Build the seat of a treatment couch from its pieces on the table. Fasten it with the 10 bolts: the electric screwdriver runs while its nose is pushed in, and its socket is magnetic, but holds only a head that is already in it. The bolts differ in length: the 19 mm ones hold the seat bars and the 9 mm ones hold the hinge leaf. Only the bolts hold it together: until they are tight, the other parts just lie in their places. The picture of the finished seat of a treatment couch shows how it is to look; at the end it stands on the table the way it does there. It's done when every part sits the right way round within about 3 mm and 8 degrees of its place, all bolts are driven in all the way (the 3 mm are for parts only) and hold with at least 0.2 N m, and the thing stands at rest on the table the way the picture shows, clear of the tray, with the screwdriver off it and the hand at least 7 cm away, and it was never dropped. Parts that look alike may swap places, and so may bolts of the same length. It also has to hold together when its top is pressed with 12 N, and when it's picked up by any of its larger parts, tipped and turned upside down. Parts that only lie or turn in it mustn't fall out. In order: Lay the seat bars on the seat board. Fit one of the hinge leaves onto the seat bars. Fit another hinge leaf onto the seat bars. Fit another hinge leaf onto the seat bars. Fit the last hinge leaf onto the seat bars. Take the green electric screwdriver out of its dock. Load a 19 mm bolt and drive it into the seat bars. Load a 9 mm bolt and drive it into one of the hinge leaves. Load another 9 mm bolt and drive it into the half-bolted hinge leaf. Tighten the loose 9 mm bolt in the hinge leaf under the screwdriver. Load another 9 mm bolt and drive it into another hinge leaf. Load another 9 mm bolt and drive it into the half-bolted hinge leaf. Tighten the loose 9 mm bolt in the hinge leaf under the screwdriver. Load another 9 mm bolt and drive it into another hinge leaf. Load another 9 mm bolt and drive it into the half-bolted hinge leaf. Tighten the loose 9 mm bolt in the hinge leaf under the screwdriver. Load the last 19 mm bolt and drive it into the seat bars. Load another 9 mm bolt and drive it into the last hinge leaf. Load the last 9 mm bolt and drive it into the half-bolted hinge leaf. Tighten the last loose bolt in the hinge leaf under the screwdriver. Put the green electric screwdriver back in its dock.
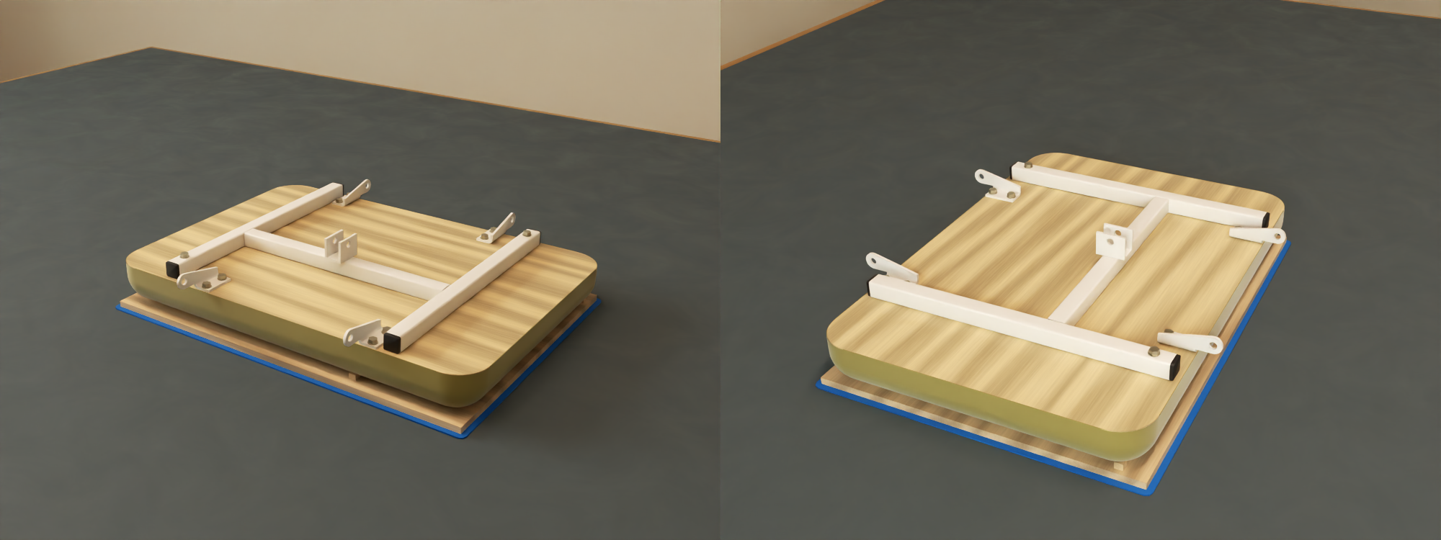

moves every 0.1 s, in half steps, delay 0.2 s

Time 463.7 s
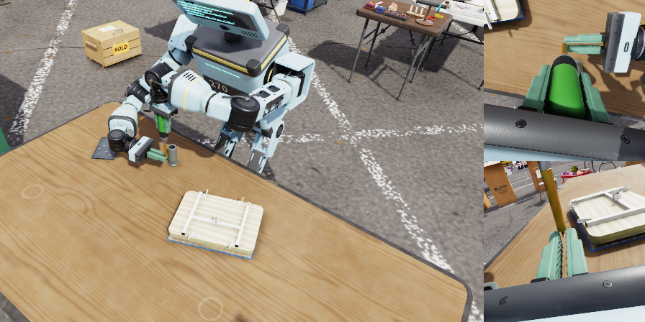C541 R442740526594507466466500406007e397727621 L442706527501600500417501556033e513663498

R473502512493498506500 L507476494
R464504517484496517500e483484510 L520476489
R459506519471494526500 L536484483
R460510521460492537500 L553496475
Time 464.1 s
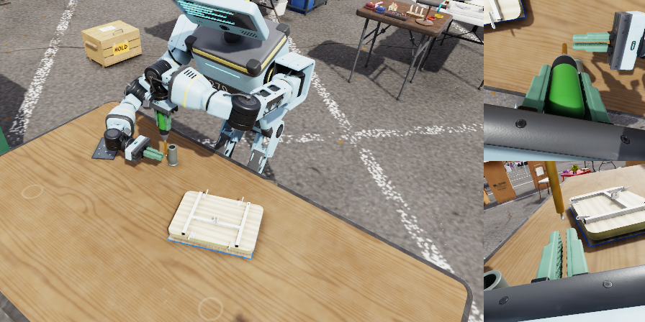C541 R437741529594510467468491406007e395725623 L444701526501600500417501556033e514661498

R461518524450488543500 L570512466e569508463
R463518525446482548500 L583522461
R463516525445480550500 L589526463
R460514526445476550500e480478520 L589524463
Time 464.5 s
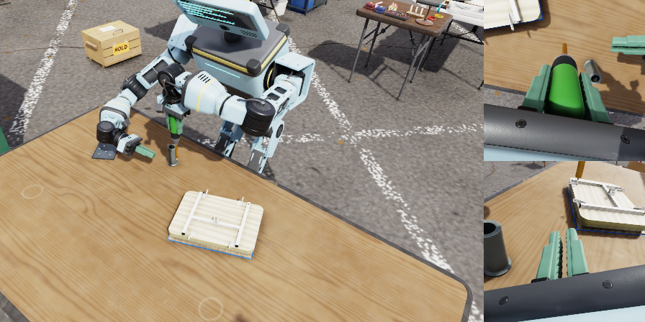C541 R428744534591528469486450414007e391722627 L459703519500600500417500556033e529663490

R458516525448472549500 L586522464
R458518525450468548500 L584520463
R460518526451464546500 L584518459
R460516526453462547500 L583518456e596508495
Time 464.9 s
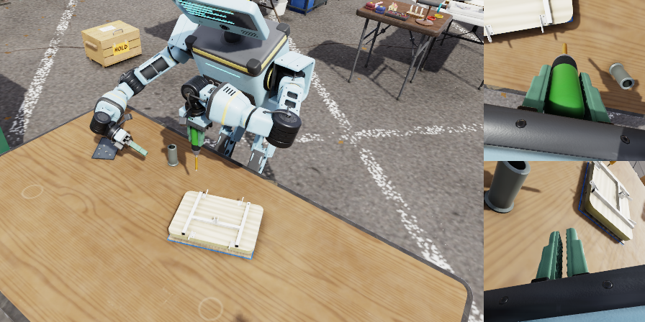C541 R419747539583548471525422443007e388718631 L478709511500600500417500556033e549668485

R460516526455458546500 L582520460
R457514527458456545500 L582522464
R455512526459452543500 L582524464
R455508526461450544500 L581524462
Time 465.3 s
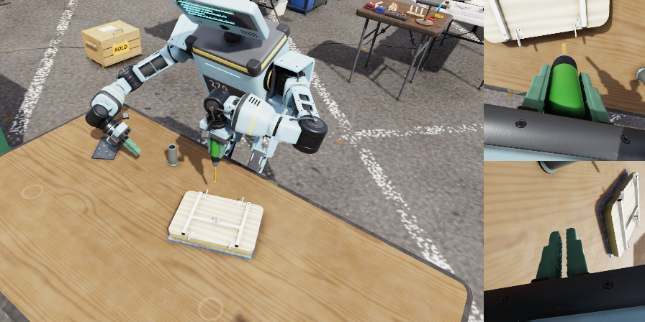C541 R411750544573563475560423479007e386716633 L494713503501600500417500556033e565670484

R457506527463448543500 L574524463
R456504529466444542500e485474515 L562522469
R455504526470442542500 L547520477
R455504526474440539500 L530518487
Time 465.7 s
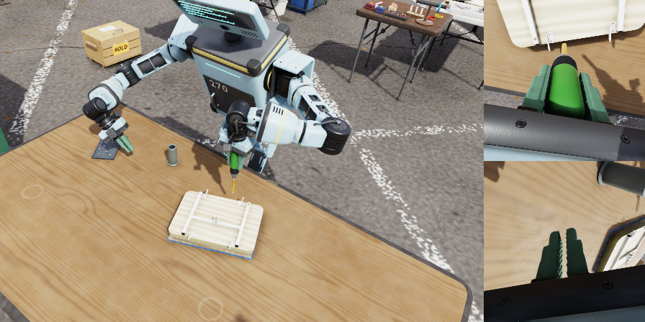C541 R401752550559579480580447527007e383712637 L511719495501600501417500556033e585673489

R456506524477438538500 L513514495
R456508524479436537500 L505508498
R460508526482434536500
R460508526486432536500
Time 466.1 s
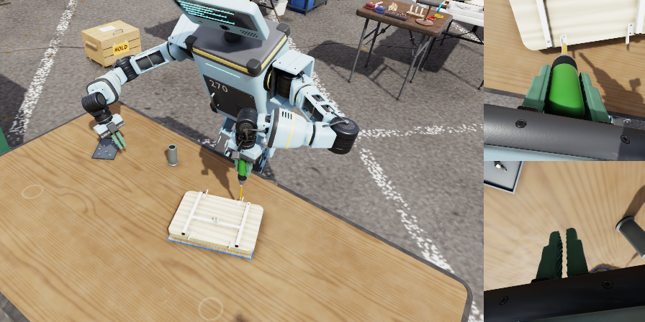C541 R390754556539591487564483575007e380706640 L517723493501600500417500556033e594675492

R457512527489432534500 L499498502
R453518527492430532500
R453524527497430531500
R458530525500434529500
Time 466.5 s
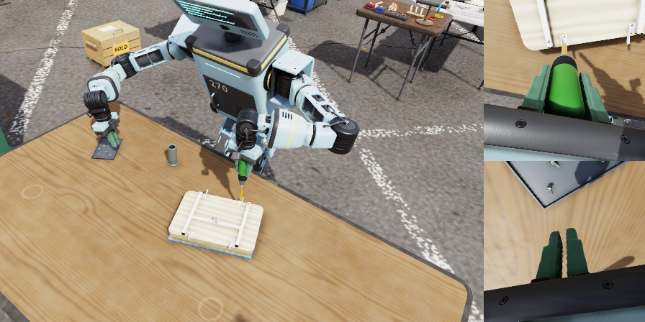C541 R382756562522597493525501597007e379704642 L517723493501600500417500556033e594675492

R465534524503442523500
R471536520503456519500
R481536513501470512500
R490530507502484505500
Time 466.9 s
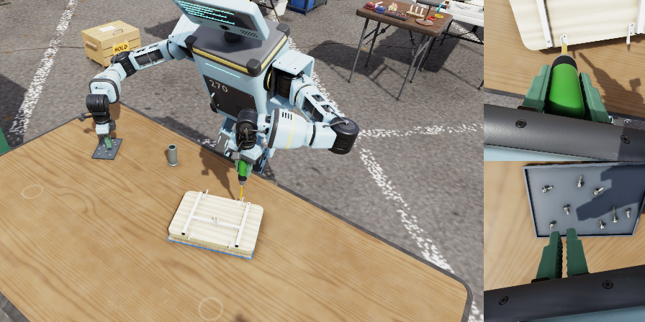C541 R373763567504600499478502598007e379703644 L517723493501600501417500556033e594675492

R498520499499494502500
R501510498
R500504500
hold
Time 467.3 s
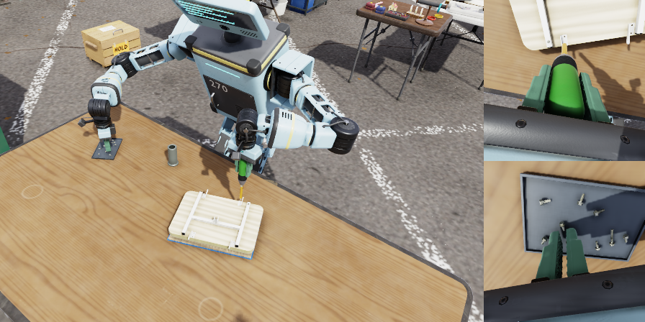C541 R371768568500600500467500595007e379704644 L517723493501600501417500556033e594675492

hold
hold
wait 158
R500504500e497496497
R501510498502500501500
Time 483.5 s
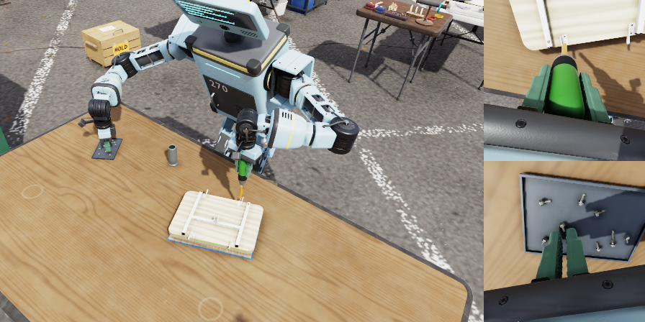C541 R371768568500600500468500595007e379704644 L517723493501600500417500556033e594675492

R500510500
R502508501
R501508503
hold
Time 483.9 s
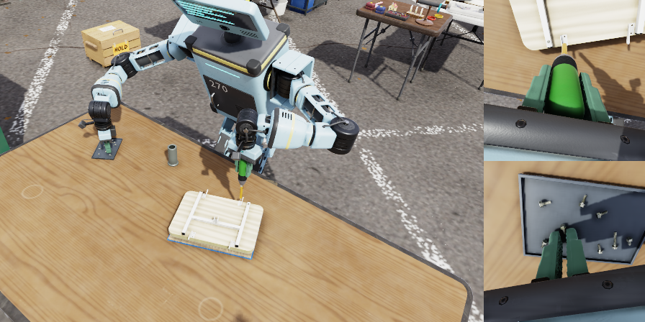C541 R371770568500600500468500595007e379704643 L517723493501600501417500556033e594675492

R500502500
hold
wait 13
R500500500500500500503
R500500500500500500503
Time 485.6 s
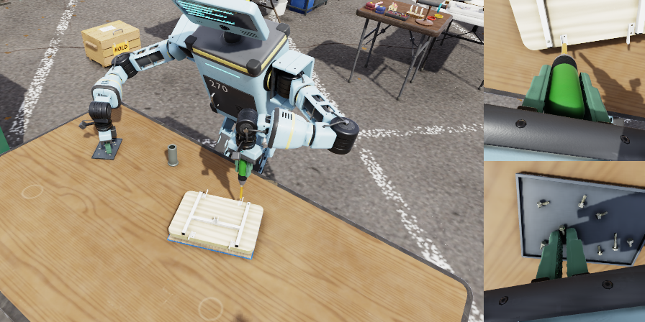C541 R371771568500600500468500595007e379705643 L517723493501600500417500556033e594675492

R500500500500500500496
R500500500
hold
hold
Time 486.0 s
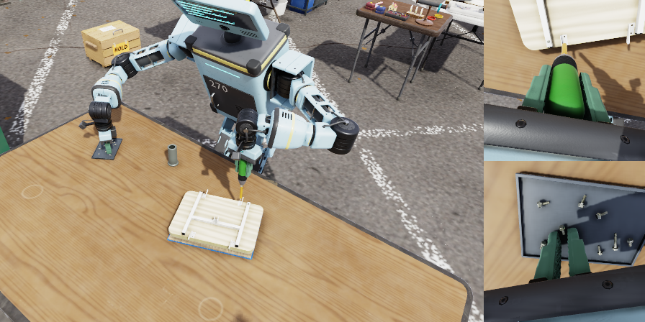C541 R371771568500600501468499595004e379705643 L517723493501600501417500556033e594675492

hold
hold
hold
hold
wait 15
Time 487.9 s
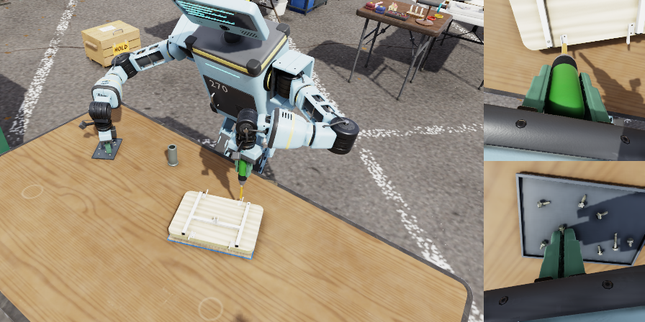C541 R371771568500600501468499595003e379705643 L517723493501600500417500556033e594675492

hold
hold
hold
hold
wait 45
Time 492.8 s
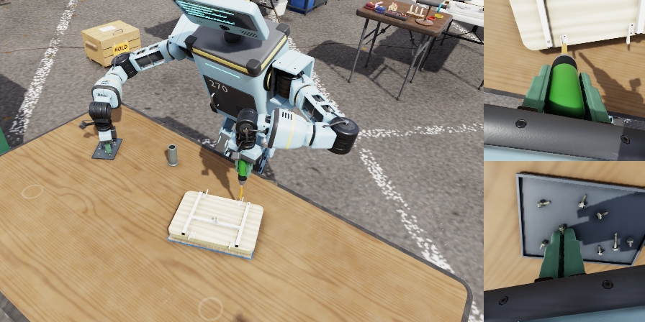C541 R371771568500600501468499595003e379705643 L517723493501600500417500556033e594675492

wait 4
L498504504
L499512506
L499516506
L500514504
L498508504e500496500
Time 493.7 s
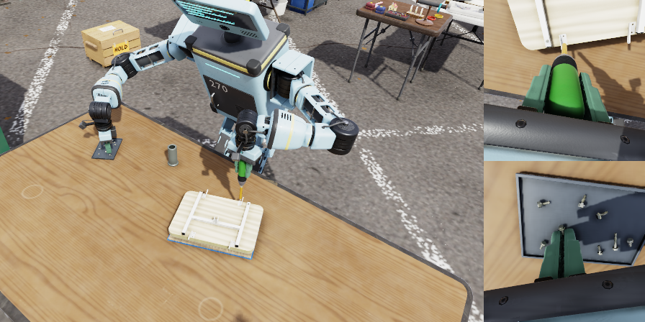C541 R371771568500600501468499595003e379705643 L517725494501600501417500556033e593676492

L499504502
L500502500
L502502501
L500500500
